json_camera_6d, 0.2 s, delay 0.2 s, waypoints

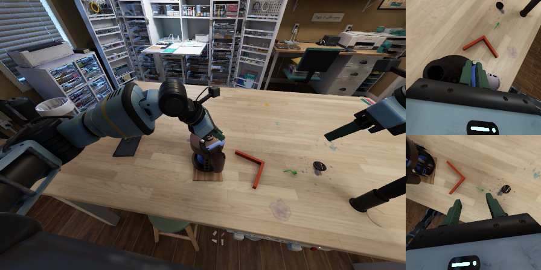R 357 -7 353, -16 42 89, 91 -30 30, 56. L 59 0 466, 63 44 64, 24 68 -70, 11. Base. Head 10 45. Camera 516, 0 -71 -70
{"right": {"position": [0.357, -0.007, 0.353], "rotation": [-0.394, -0.855, 0.336, 0.905, -0.299, 0.302], "gripper": 0.056}, "left": {"position": [0.059, 0.000, 0.466], "rotation": [0.738, -0.593, -0.322, 0.240, 0.676, -0.696], "gripper": 0.011}, "base": [0.000, 0.000, 0.000], "head": [0.171, 0.781]}

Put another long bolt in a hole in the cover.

{"right": {"position": [0.357, -0.007, 0.353], "rotation": [-0.394, -0.855, 0.337, 0.905, -0.299, 0.302], "gripper": 0.056}, "left": {"position": [0.059, 0.008, 0.473], "rotation": [0.740, -0.592, -0.319, 0.241, 0.677, -0.696], "gripper": 0.000}, "base": [0.000, 0.000, 0.000], "head": [0.161, 0.778]}
